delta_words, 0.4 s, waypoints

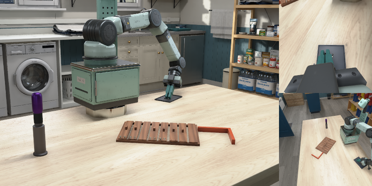R 163 459 1815, -27 71 -65, -92 0 39, 6. Camera 1243, 0 24 97, 100 -1 0

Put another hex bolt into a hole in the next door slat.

R right 17 up 23 near 21 tipaway 4 cw 1 tipleft 4 close 6
